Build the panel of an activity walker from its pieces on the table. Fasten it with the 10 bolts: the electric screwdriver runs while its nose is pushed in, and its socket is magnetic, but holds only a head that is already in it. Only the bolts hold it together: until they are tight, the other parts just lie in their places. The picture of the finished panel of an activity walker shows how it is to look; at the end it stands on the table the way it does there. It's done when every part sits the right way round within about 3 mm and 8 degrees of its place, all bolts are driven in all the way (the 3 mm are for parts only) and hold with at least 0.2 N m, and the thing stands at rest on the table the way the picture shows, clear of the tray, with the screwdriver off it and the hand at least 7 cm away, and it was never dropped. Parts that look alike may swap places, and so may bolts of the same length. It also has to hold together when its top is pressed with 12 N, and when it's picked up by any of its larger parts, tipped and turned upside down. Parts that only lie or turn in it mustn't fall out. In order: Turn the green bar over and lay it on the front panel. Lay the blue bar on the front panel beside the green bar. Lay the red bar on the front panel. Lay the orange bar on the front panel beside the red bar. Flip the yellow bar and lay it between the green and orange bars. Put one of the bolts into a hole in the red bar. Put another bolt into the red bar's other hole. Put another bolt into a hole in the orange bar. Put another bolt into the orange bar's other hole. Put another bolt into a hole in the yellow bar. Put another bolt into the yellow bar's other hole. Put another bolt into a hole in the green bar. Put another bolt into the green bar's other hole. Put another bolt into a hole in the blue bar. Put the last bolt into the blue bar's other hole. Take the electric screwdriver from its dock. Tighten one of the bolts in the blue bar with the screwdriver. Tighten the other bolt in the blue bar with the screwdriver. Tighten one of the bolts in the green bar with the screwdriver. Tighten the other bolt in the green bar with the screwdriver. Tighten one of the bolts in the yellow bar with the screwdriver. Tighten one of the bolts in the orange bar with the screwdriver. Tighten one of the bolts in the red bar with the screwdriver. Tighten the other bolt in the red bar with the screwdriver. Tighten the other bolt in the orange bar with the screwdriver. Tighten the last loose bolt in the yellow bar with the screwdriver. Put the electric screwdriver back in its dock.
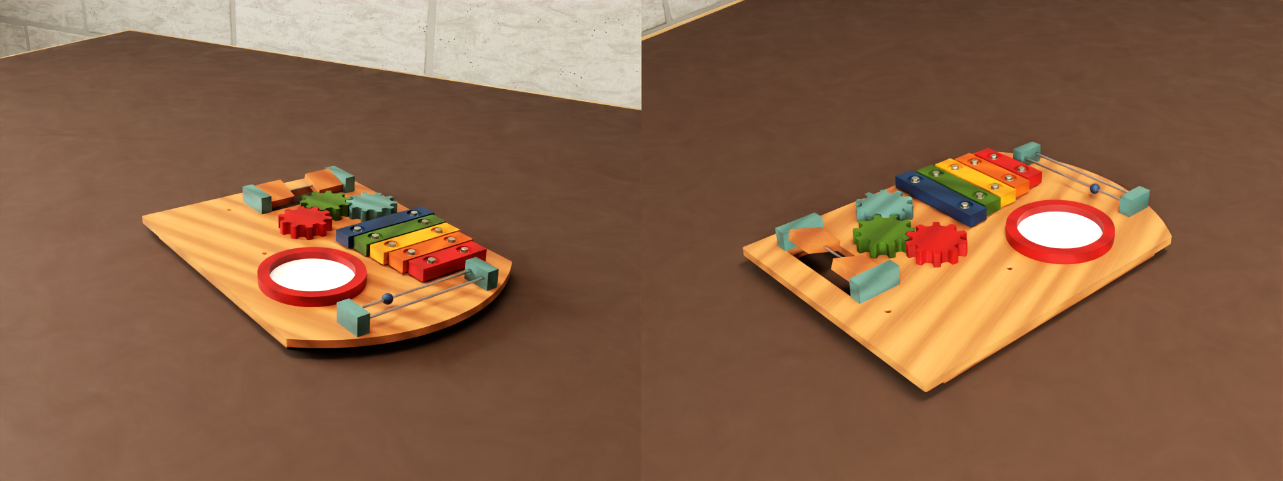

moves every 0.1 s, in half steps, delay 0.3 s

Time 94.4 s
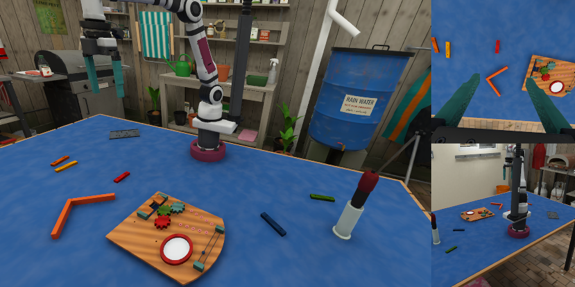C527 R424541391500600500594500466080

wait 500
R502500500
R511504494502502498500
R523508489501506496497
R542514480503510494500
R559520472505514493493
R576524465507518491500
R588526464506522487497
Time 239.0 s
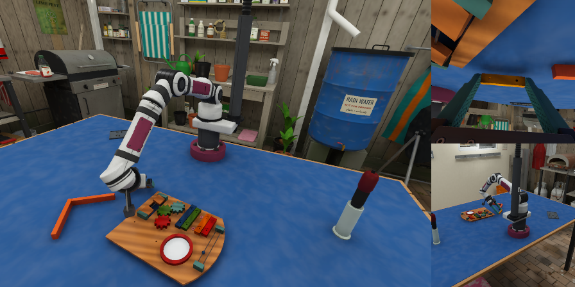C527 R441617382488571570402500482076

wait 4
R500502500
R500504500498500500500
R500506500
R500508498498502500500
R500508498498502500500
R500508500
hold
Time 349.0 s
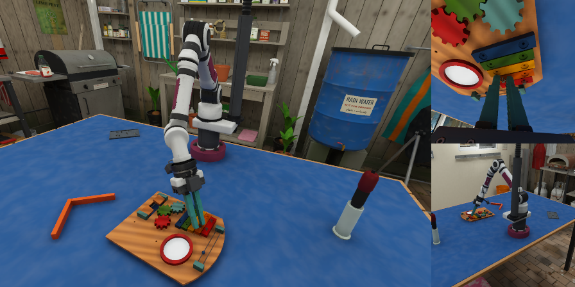C527 R496614341529590466578499563010

hold
hold
hold
hold
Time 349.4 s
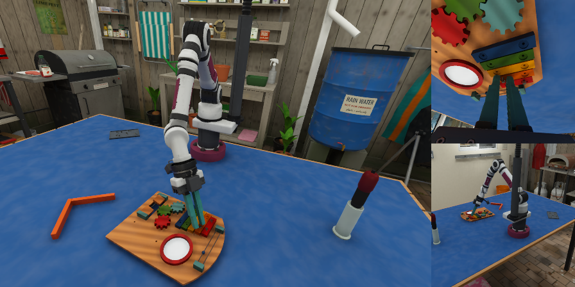C527 R496614341529590466578499563010

hold
hold
hold
hold
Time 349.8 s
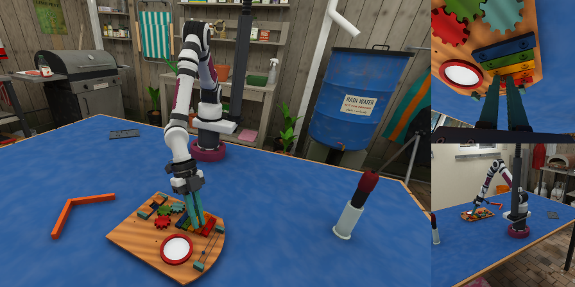C527 R496614341529590466578499563010

hold
hold
hold
hold
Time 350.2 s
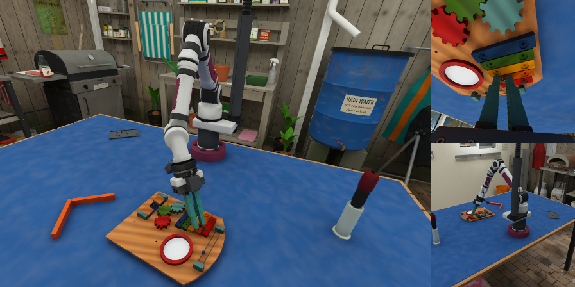C527 R496614341529590466578499563010

hold
hold
hold
hold
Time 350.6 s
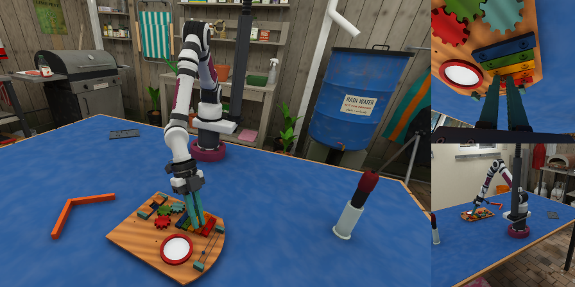C527 R496614341529590466578499563010

hold
hold
hold
hold
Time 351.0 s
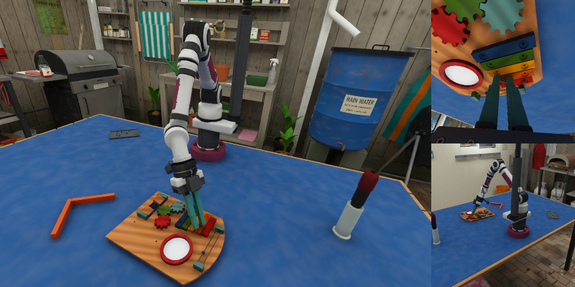C527 R496614341529590466578499563010

hold
hold
hold
hold
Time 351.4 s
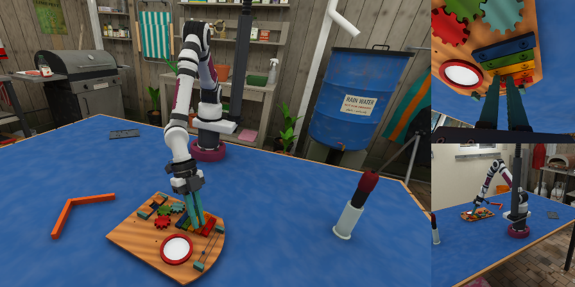C527 R496614341529590466578499563010

hold
hold
hold
hold
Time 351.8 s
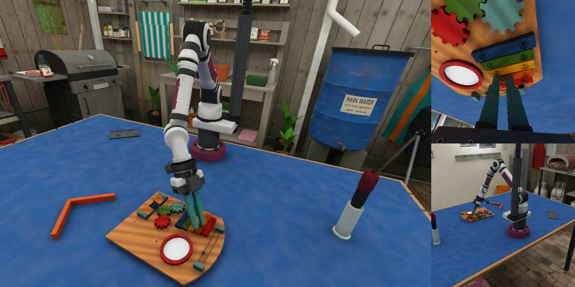C527 R496614341529590466578499563010

hold
hold
hold
hold
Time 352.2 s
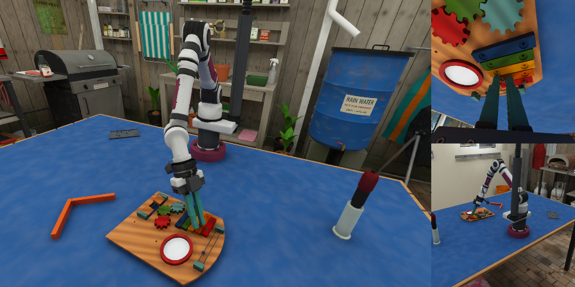C527 R496614341529590466578499563010

hold
R498498500
R498492502
R495484505
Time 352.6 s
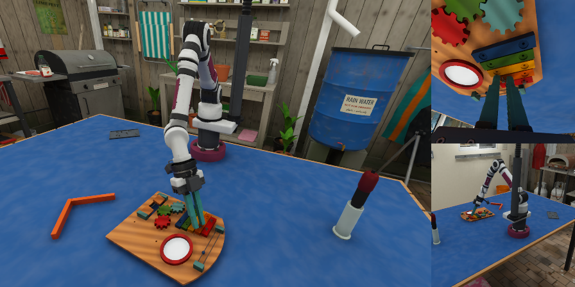C527 R496614341529590466578499563010

R489474510502500502500
R476470519506500503500
R460470532509500507500
R442476546514500510500
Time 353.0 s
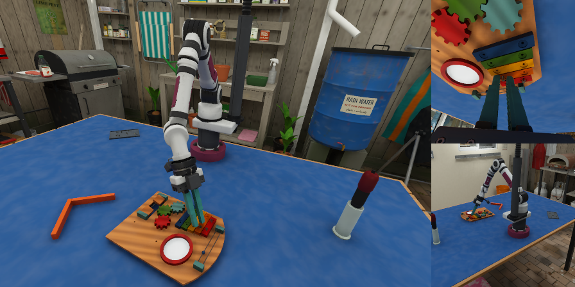C527 R496612342529590466578499563010

R429486558518500512500
R422492565518500514500
R419496570520502515500
R417496572521502517500
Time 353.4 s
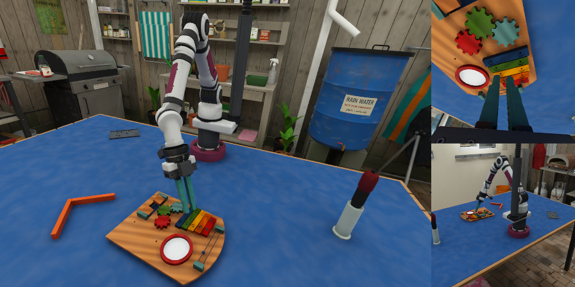C527 R487605349525593472578498563010

R417498574521500517500
R419498576520500515500
R422500577520502515500
R422500577520502515500
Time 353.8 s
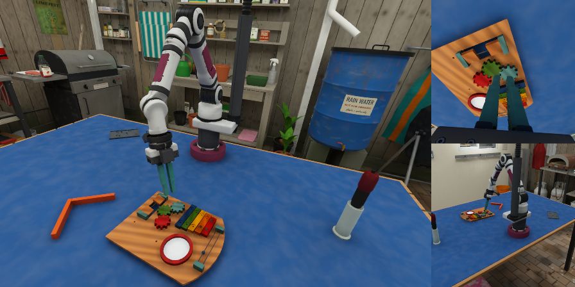C527 R470604363515598484579498562010

R424500579522500515500
R426500581523500517500
R426500581521502517500
R428502582520502515500
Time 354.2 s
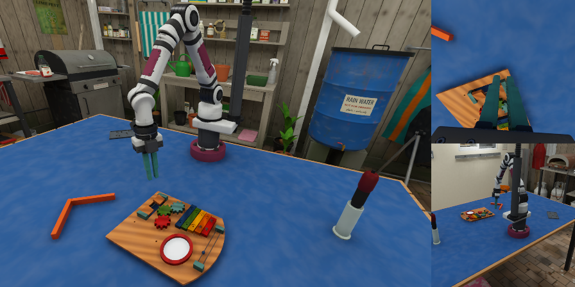C527 R453603380505600497579498561010

R431502584520500515500
R431502584521500517500
R431504586521500517500
R433504588520502515500
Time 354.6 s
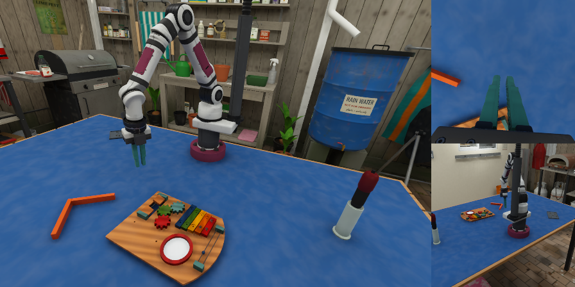C527 R437603397495599511580498560010

R437504587520502515500
R437504587520500515500
R439504589520500515500
R442504591520500515500
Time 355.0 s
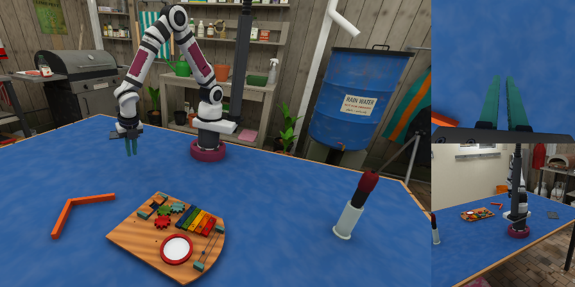C527 R423604416485596524581498559010

R442504591521500517500
R442506593521502517500
R444506592520502515500
R448508594520500515500
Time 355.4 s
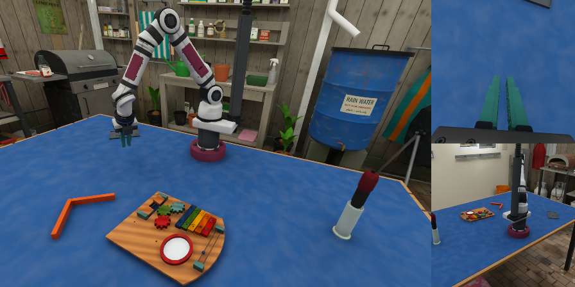C527 R410605435476590536581498559010

R450508594520500515500
R450506592520500515500
R450508592521500517500
R454510591521500517500
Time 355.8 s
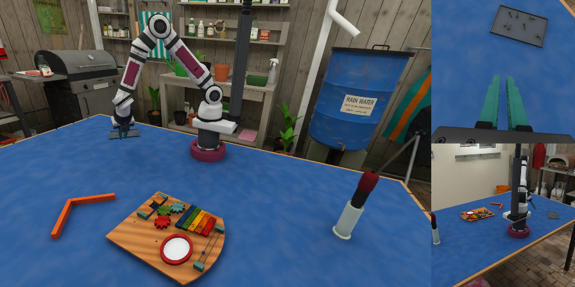C527 R398607455467581548582499558010

R456510593520500515500
R461514586518500514500
R470518573516500512500
R477522554514500510500
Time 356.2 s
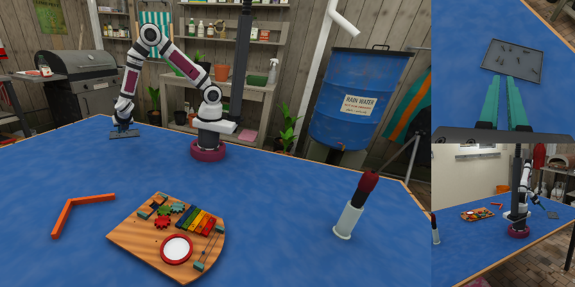C527 R387609475459570559582500557010

R486524534509500507500
R495520519505500503500
R497514506
R498510502
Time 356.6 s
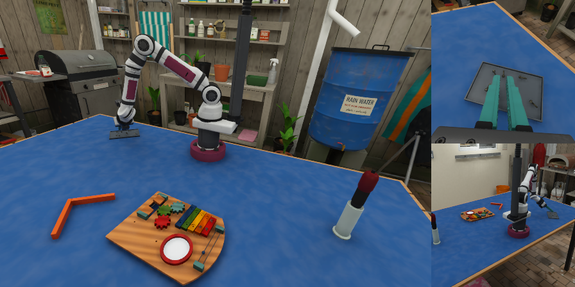C527 R380613491454559566582500557010

hold
hold
hold
hold
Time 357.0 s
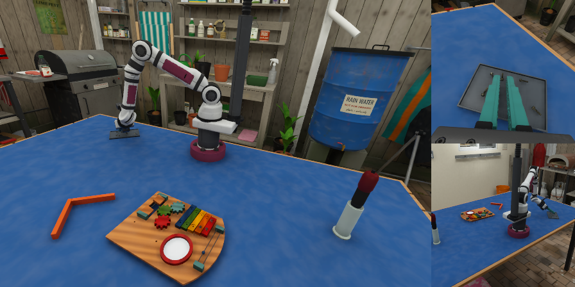C527 R379616494453557567582500557010

hold
hold
hold
hold
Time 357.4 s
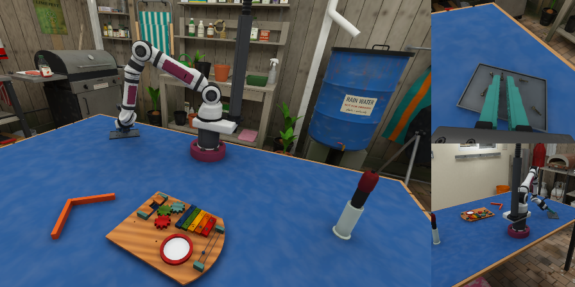C527 R379616494453557567582500557010

hold
hold
hold
hold
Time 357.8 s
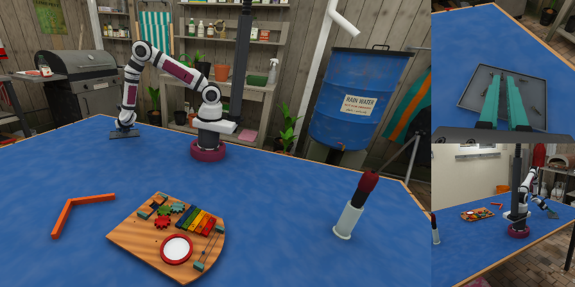C527 R379616494453557567582500557010

hold
hold
hold
hold
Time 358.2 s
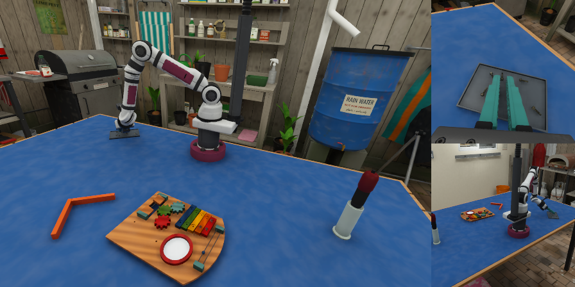C527 R379616494453557567582500557010

hold
hold
hold
hold
